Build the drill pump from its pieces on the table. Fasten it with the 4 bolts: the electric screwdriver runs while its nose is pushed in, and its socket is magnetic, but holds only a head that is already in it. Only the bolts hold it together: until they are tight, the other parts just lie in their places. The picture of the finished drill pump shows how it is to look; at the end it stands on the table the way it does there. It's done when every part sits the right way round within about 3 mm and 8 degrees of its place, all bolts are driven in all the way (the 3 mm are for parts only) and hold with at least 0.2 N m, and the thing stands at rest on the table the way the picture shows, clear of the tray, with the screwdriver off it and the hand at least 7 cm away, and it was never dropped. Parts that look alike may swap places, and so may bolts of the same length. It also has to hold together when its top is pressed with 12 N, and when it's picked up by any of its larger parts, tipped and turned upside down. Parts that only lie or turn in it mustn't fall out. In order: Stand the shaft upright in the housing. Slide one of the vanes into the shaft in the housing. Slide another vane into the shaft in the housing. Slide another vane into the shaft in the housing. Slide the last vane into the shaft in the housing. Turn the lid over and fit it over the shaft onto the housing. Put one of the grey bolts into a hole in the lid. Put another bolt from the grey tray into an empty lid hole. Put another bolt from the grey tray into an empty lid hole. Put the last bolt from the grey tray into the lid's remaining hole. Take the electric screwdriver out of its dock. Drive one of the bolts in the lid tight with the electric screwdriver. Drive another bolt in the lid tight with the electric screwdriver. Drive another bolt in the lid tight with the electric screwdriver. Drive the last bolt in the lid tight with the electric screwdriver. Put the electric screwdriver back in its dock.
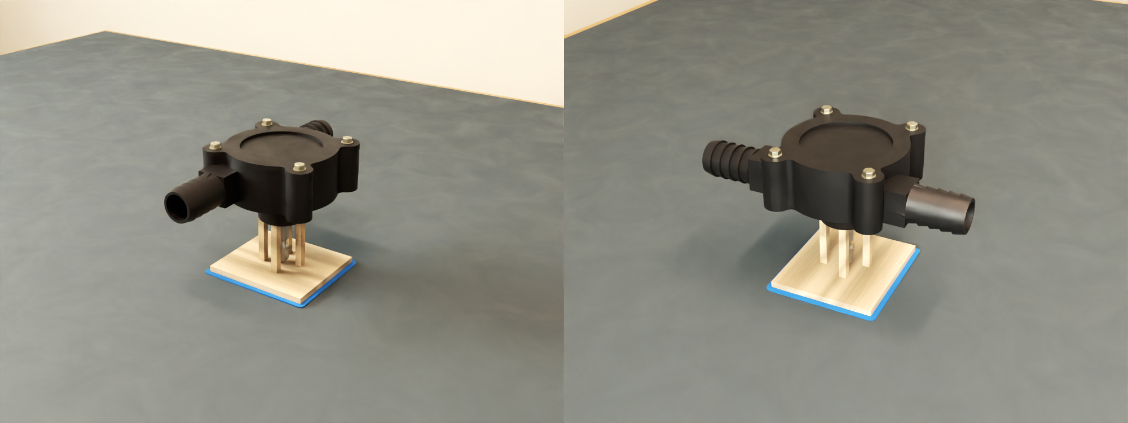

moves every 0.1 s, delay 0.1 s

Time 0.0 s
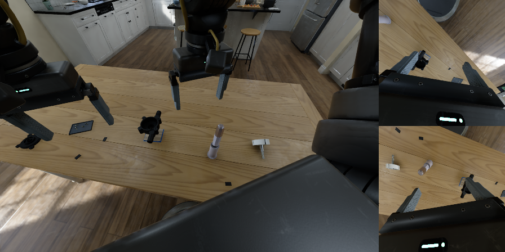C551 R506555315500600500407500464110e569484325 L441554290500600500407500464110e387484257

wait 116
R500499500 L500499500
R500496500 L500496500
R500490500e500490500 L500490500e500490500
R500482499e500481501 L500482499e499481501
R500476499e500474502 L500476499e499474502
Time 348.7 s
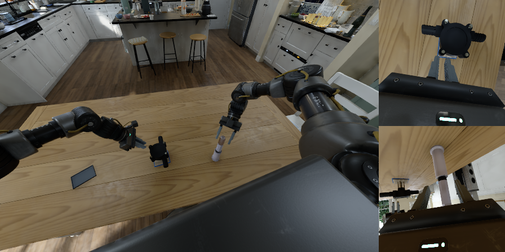C551 R545649342462564433587500450060e596561344 L439650335549587511521500402014e373570278

hold
hold
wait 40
L499499499
L496498496
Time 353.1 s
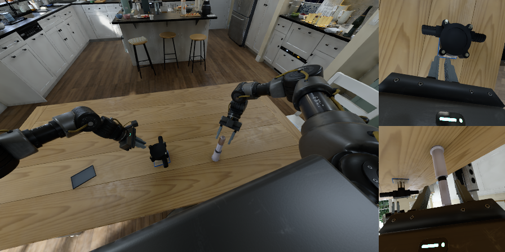C551 R545649342462564433587500450060e596561344 L439650335548587511521500402014e373570278

L491496492
L484492486
L476488479
L469485472
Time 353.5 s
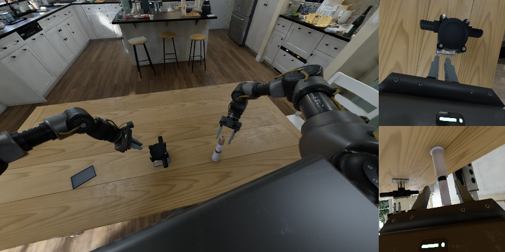C551 R545649342462564433587500450060e596561344 L434647330548587511521500402014e370569274

L464483467
L461481464
L461481464499500500500
L461482464
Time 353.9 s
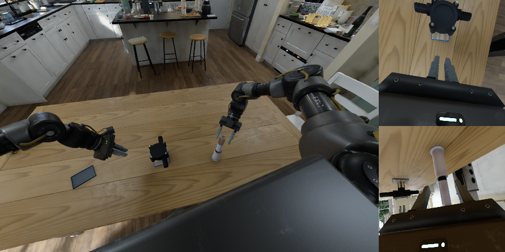C551 R545649342462564433587500450060e596561344 L420640317548587511521501402014e358564260

L464483467
L469486471
L474489477
L483492485
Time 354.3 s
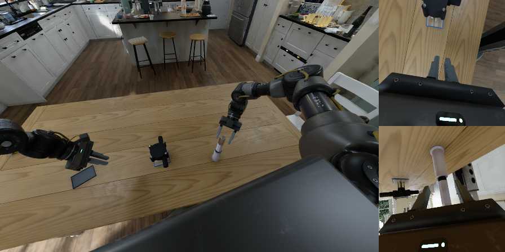C551 R545649342462564433587500450060e596561344 L406634304548587511521500402014e349558244

L490495491
L496498496
hold
L500500500
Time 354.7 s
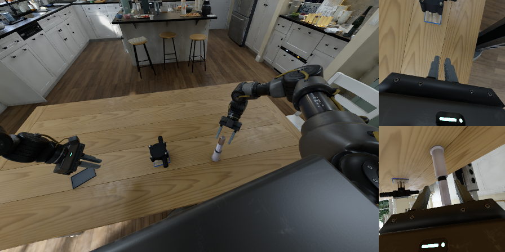C551 R545649342462564433587500450060e596561344 L402632301548587510521500402014e347557237

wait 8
R498502497500501500500
R496504492500502500500
R493506486500504500500
R490508481500505500500
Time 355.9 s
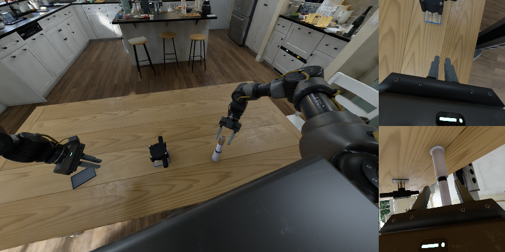C551 R544650340461564434586500449060e597561344 L402632301548587510521500402014e347557238

R488507479500505500500
R488504480
R490501485
R493500489
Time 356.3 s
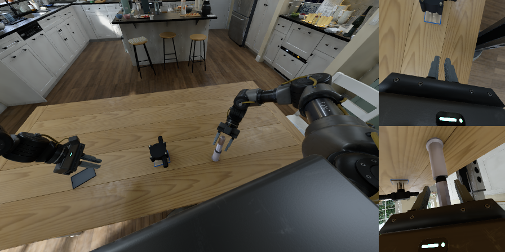C551 R540653333457564436583500444060e603565340 L402632301548587510521500402014e347557238

R496499494
hold
hold
R500500500500500500460
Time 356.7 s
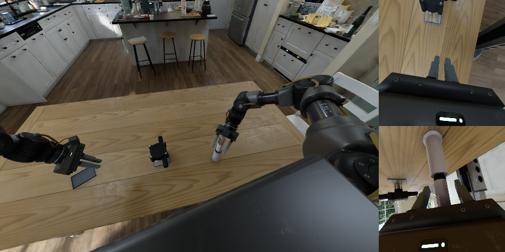C551 R538653330457564436583500444060e604566339 L402632301548587510521500402014e347557238

R500500500500500500460
R500500500500500500460
R500500500500500500460
R500500500500500500465
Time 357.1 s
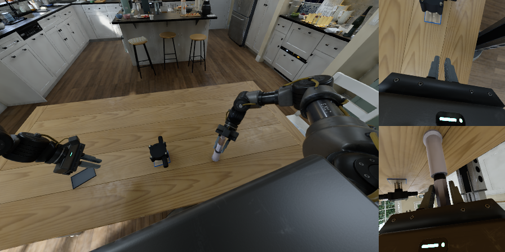C551 R538653330457564436583500444028e604566339 L402632301548587510521500402014e347557238

hold
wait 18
R500496500
R500491500
R500481500
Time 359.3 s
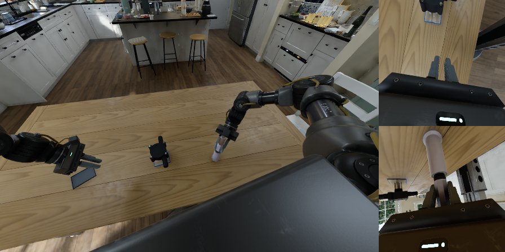C551 R538652329457564436583500444028e604566339 L402632301548587510521500402014e347557237

R500470501
R500459500
R500451500
R500451500
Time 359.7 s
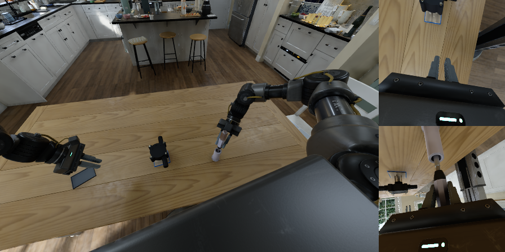C551 R538639330457564437583500444028e608560338 L402632301548587510521500402014e347557237

R499456500e510477495
R492466500 Le500500500
R484476501e494491504
R472485504
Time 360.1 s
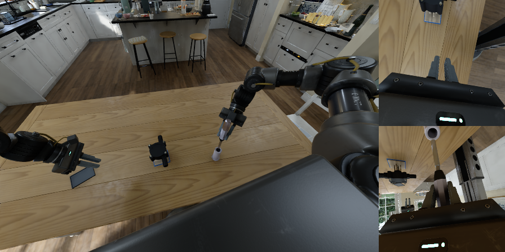C551 R536622330457564436583500444028e612551336 L402631301548587510521500402014e347557237

R464495505
R454496507
R447496507
R444497507
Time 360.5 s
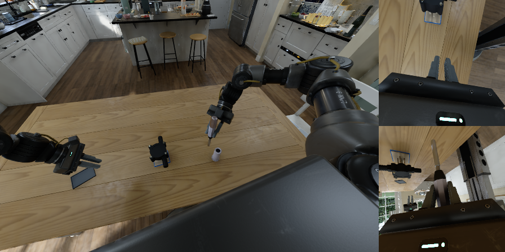C551 R520620332458564436583499445028e603552341 L402632301548587510521500402014e347557237

R443497507501500501500
R443497506e451501516
R444496506 Le500500500
R444496507500499500500e447499511
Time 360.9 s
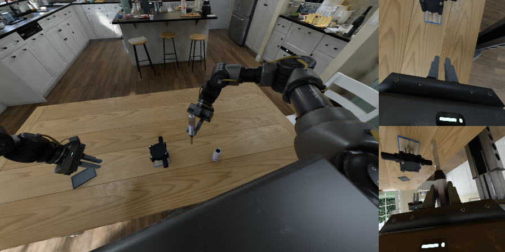C551 R497621334458564436584500445028e584555349 L402634301548587510521500402014e347558238

R445498508500499500500
R445495509
R448497507
R457498505
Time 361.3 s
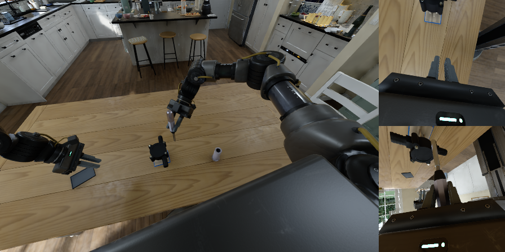C551 R475617337459564435584500446028e562553352 L402631301548587510521500402014e347556237

R466498504
R479499503
R488501502
R495504501
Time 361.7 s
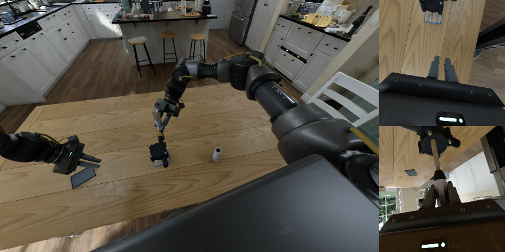C551 R462617339458564436584500446028e547552351 L402632301548587510521500402014e347556237

R499506501
hold
R500501500
hold
